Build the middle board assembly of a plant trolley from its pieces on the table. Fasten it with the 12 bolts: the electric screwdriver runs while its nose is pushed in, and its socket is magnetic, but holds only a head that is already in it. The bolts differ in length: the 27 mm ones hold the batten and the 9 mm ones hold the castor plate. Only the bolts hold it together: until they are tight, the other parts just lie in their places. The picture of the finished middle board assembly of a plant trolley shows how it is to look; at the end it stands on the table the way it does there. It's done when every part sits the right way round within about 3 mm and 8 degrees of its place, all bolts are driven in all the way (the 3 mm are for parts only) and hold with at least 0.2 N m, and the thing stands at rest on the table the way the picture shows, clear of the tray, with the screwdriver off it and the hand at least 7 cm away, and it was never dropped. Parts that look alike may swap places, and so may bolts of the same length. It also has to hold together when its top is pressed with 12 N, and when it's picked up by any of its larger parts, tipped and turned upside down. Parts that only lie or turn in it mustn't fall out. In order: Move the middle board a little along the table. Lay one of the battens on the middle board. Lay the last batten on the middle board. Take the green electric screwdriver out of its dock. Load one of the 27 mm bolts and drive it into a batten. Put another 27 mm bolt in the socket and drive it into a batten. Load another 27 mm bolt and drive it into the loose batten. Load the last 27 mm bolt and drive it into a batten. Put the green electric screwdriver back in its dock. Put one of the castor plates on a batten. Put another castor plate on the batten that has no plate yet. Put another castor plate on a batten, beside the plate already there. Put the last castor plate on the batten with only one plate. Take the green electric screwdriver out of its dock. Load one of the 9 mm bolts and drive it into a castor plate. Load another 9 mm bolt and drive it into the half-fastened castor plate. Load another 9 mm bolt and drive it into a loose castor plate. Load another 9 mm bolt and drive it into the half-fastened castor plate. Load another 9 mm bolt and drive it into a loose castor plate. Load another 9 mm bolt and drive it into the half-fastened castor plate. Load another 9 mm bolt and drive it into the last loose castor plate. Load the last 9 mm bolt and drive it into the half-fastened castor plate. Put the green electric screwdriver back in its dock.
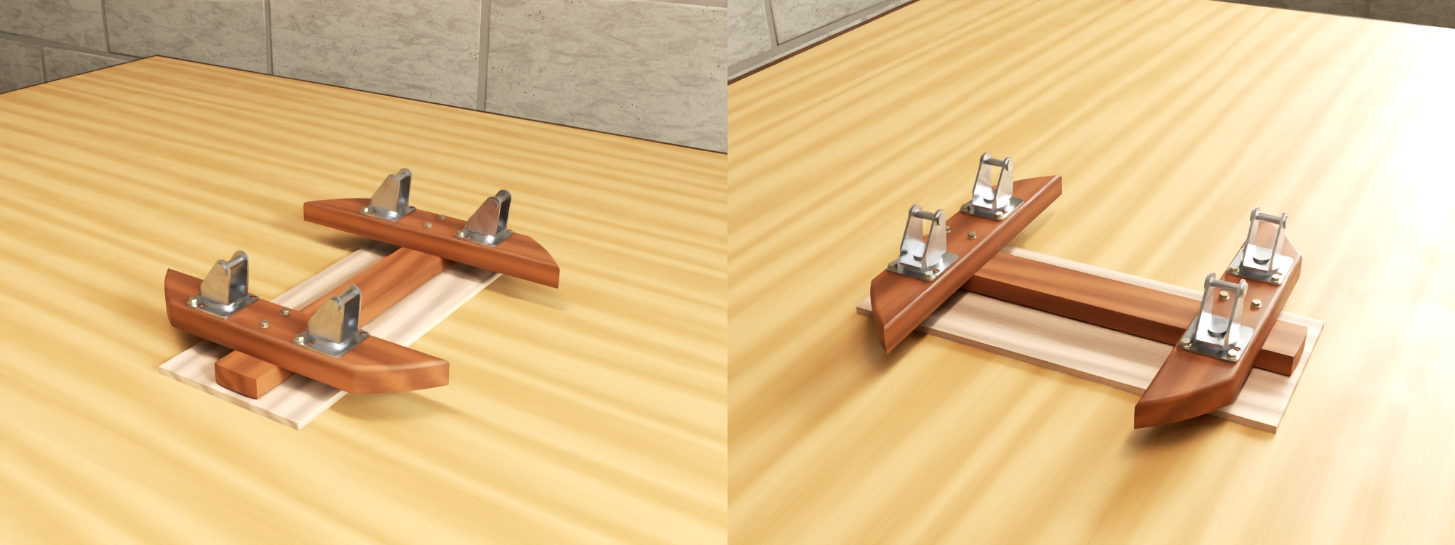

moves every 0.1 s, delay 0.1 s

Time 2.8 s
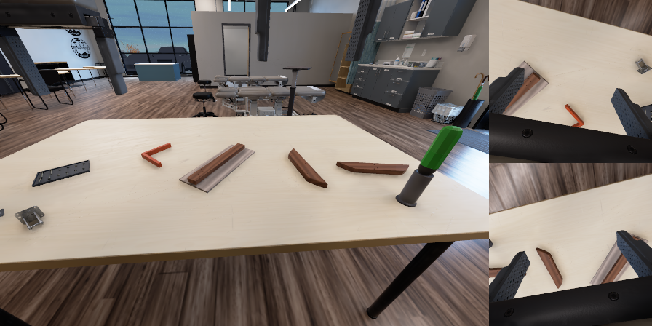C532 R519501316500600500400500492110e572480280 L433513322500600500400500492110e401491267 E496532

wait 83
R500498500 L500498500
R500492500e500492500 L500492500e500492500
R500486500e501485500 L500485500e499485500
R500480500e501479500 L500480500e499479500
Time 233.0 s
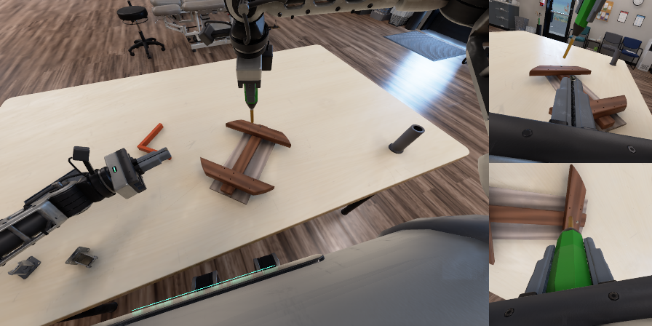C555 R503566352506596528504472596033e570507320 L453587320581500559559500419002e383564224 E485555

R459478474493503502500
R459477474493503502500
R459476474493504503500
R460477474493504503500
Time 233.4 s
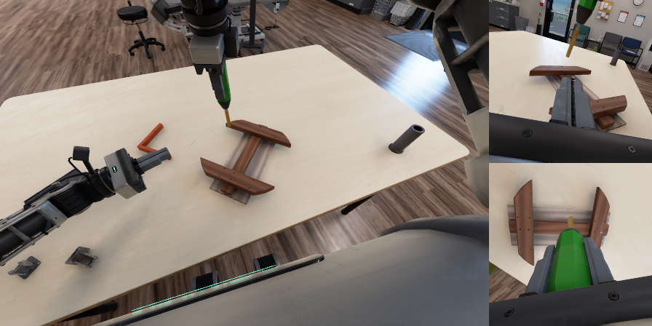C555 R484556340504599515510485598033e551502320 L453587320581500559559500419002e384564224 E485555

R460479474493503502500
R459481474493502502500
R461484475494502502500
R465488476496502502500
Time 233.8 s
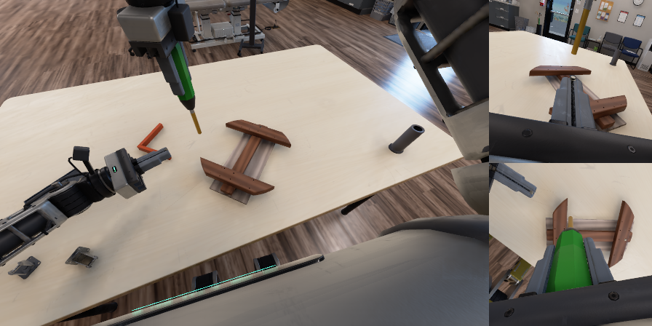C555 R468548330501600505514495599033e539500317 L453587320581500559559500419002e383564224 E485555

R471495480
R478500484499501501500
R486502490
R492502494
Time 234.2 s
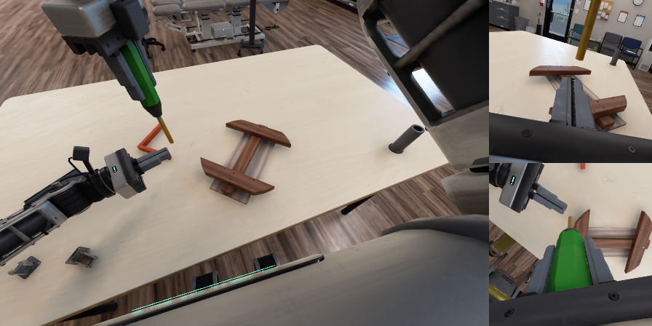C555 R455546320500600500517500599033e526500313 L453587320581500559559500419002e384564224 E485555

R497501497
R499500499
hold
hold
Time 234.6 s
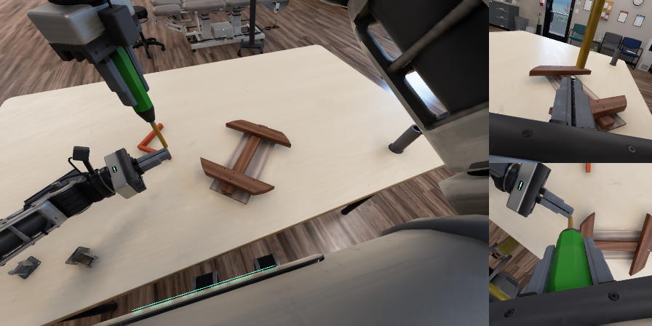C555 R453547319500600500517500599033e525500313 L453587320581500559559500419002e384564224 E485555

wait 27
R499500500
R498501501
R497503501
R497503501
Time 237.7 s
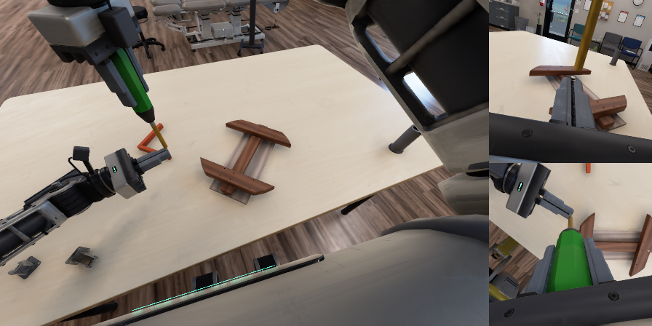C555 R453547319500600500517500599033e524501312 L453587320581500559559500419002e384564224 E485555

R498503501
R499503501
R499502500
R500501500
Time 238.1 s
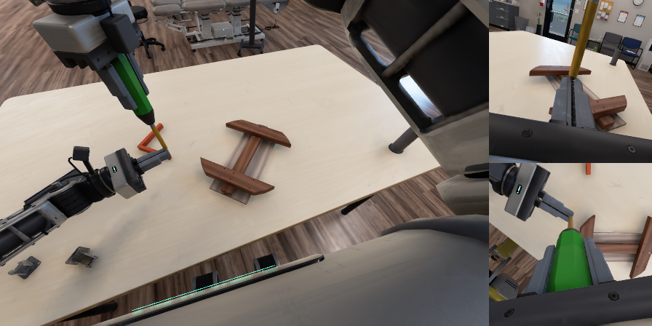C555 R452549320500600500517500599033e524502312 L453587320581500559559500419002e384564224 E485555

R500500500
R500500501
R500500500
R500500499e499497499
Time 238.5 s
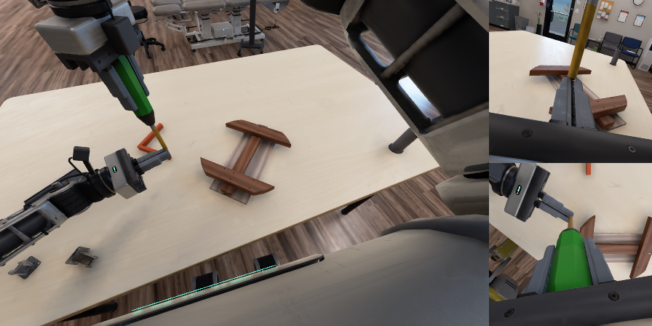C555 R452550320500600500517500599033e523502312 L453588320581500559559500419002e384564224 E485555

hold
R501500500499499500500
R501502500499492500500
R501503500500483499500
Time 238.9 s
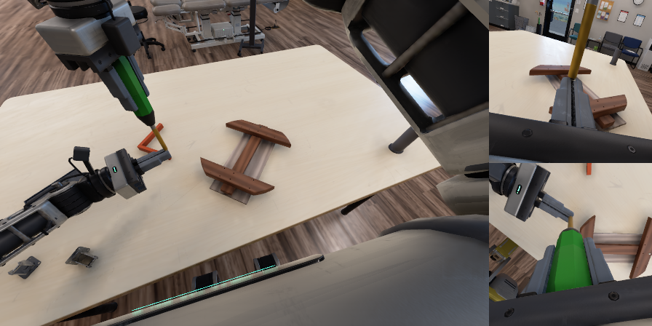C555 R452550320499600500512500599033e524502312 L453588320581500559559500419002e384564224 E485555

R500503499500476499500
R500502500500475500500
R500501500500496500500
R500501500500523500500
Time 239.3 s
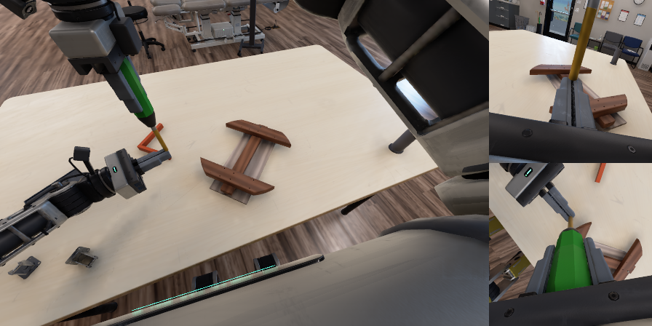C555 R452551320500600500484500599033e523503313 L453588320581501559559500419002e384564224 E485555

R500501500500539500500
R500501500500542500500
R501501500500542500500
R500501500500542500500
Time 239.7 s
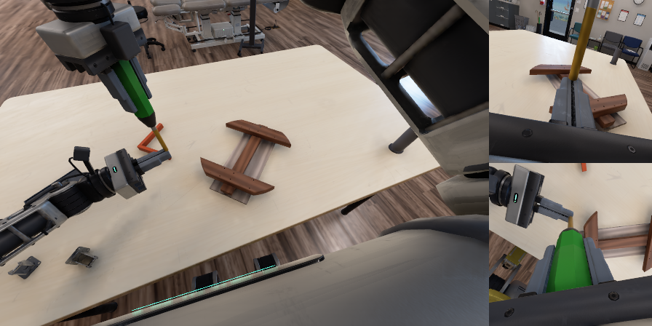C555 R452551320500600500546500589033e524501312 L453588320581501559559500419002e383564224 E485555

R500501500500542500500
R500500500500542500500
R500500499500542500500
R500501499500542500500e501492497
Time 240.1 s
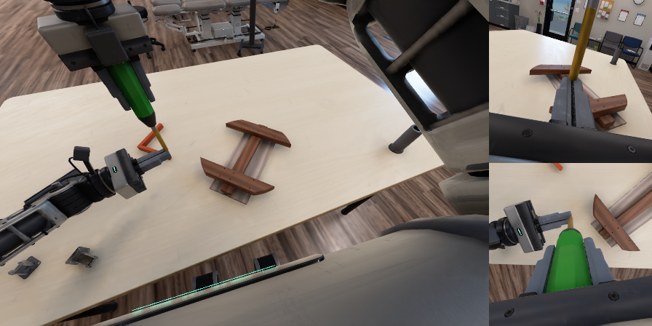C555 R452551320500600500586500552033e524500312 L453588320581500559559500419002e383564224 E485555

R500501499500542500500
R500501500500541501500
R500499500500527501500
R500497500500511500500
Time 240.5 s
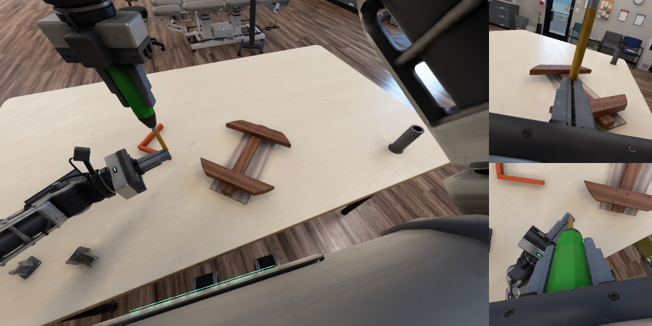C555 R452551320499600500600501495033e524497310 L453588320581501559559500419002e384564224 E485555

hold
hold
R499499500
hold
hold
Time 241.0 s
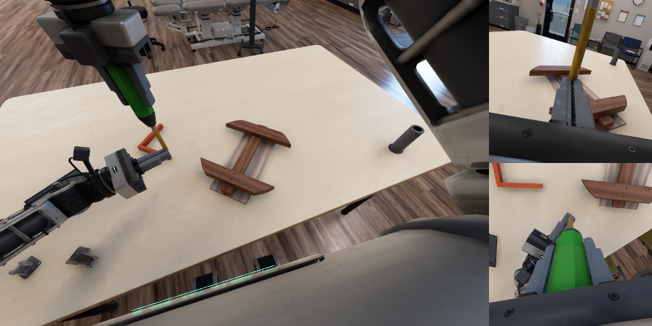C555 R452550320500600500600500490033e523496310 L453587320581500559559500419002e384564224 E485555

hold
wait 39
L500500500500500500514
L500500500500500500510
R500499500500500501500
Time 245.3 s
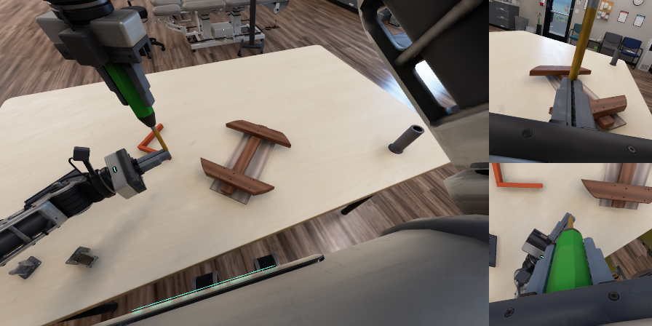C555 R452551320500600500600500490033e524496310 L453588320581500559559500419016e384565224 E485555

hold
hold
R505499502 L497500498
R510500506 L494500495
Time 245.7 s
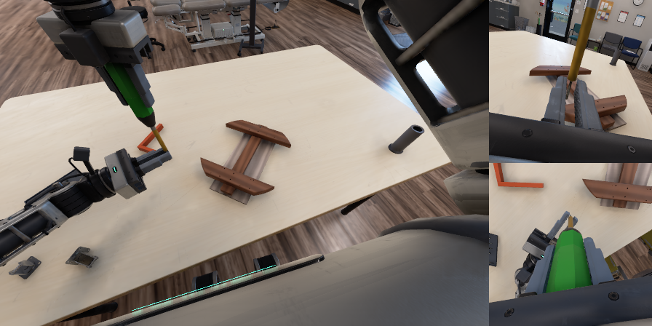C555 R452551320499600500600501490033e525496310 L453588320581500559559500419012e383564224 E485555

R519502513 L488501494496500501500
R527504519 L482503494492499501503
R535505526 L479505496486499502500
R541506530 L477508499479498502495
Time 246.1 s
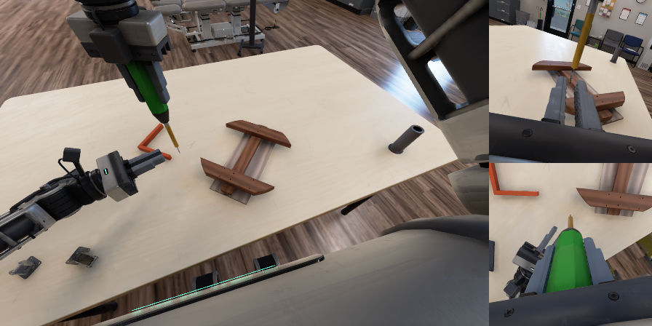C555 R459552325499600500600501490033e531497313 L448588318580504560560495420015e381561222 E485555

R544507531 L473509503473497503500
R544507531 L471511504470495504500
R544506531 L468510503469493504500
R543506531 L467511502468491504500
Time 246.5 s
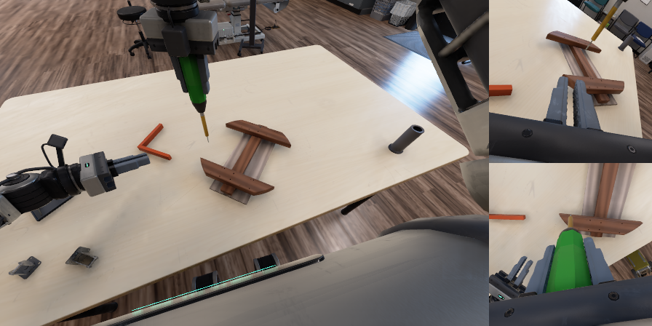C555 R478555339499600500600501490033e547499318 L436592319577529557564470429009e376548223 E485555

R543506531e529504501 L464511500469489505500
R543506532 L462511497470488505500
R542505530 L459511495470486506500
R540507528 L457510493471484507500e499484507
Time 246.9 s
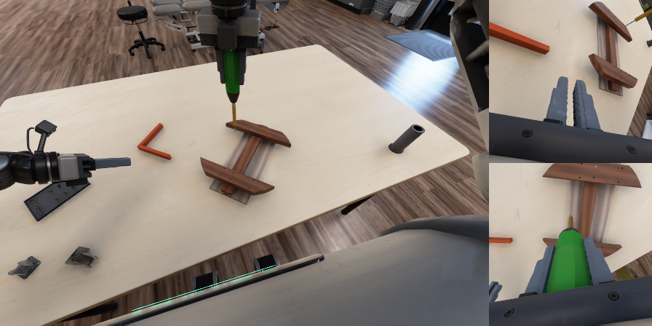C555 R496558352499600500600501490033e561501319 L421597318566558548575448459009e374539225 E485555

R534511524 L455510492473483508500
R527514519 L453509491474482509500
R517516512 L451510489475480510500
R508515506 L448508487477479511500
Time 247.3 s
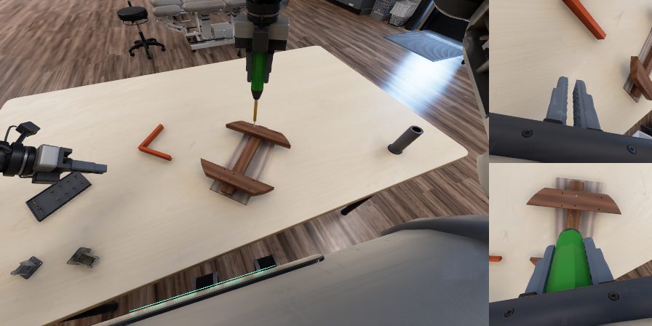C555 R512566364499600500600501490033e570507320 L399602314545584531587451507009e374534229 E485555

R503512502 L447509485479479511500
R501508500 L446508486480478512500
R500504500 L446508485481477514500e502494514
L445507485483477515500
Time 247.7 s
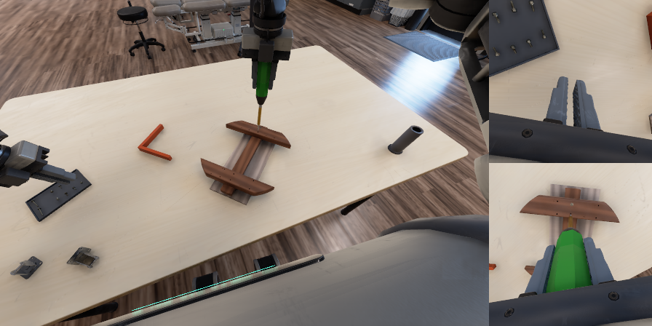C555 R514570365499600500600501490033e570509320 L378606309525595516585470543009e374532232 E485555

L447508485485479516500
L450510485487480515500
L459512487490483513500
L470516490493487510500
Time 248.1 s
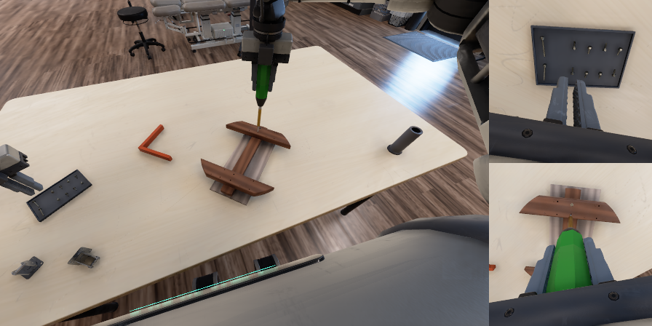C555 R514572365499600500600501490033e570509320 L355610302501600497569501572009e376532238 E485555

L483520494496493506500
L492521497498497503500
L497516499
L500511500
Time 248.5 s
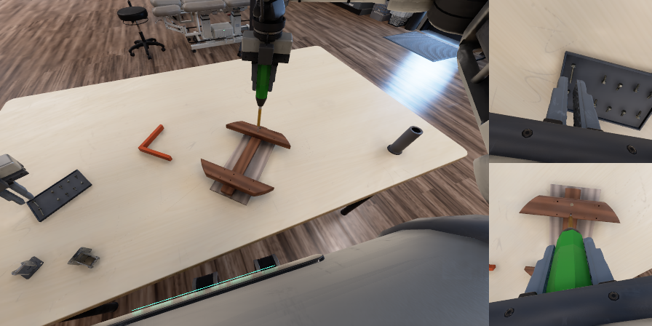C555 R513571365499600500600501490033e570509320 L346618299492599489558514580009e378536244 E485555

hold
hold
L500500500
hold
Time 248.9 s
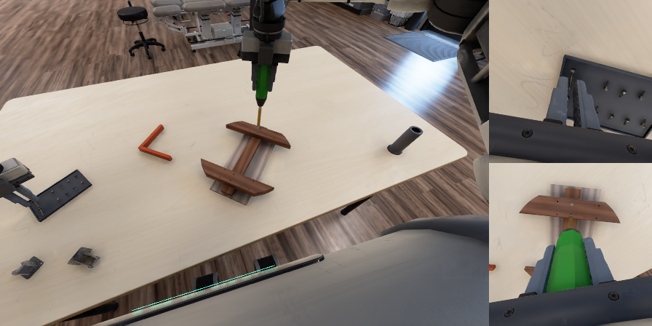C555 R514571365499600500600501490033e570509320 L346620299492599489558514580009e378537244 E485555

hold
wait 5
L500500500
hold
hold
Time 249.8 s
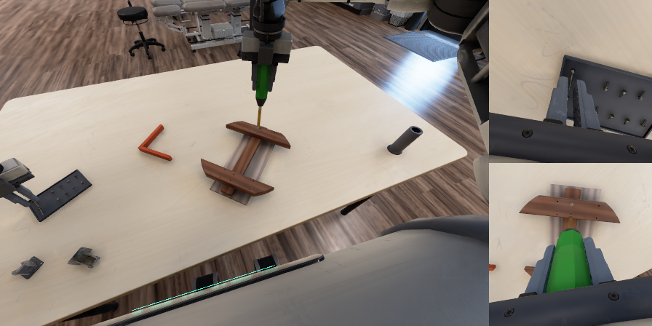C555 R513571365499600500600501490033e570509320 L346620299492599489558514580009e378537245 E485555

hold
hold
hold
hold
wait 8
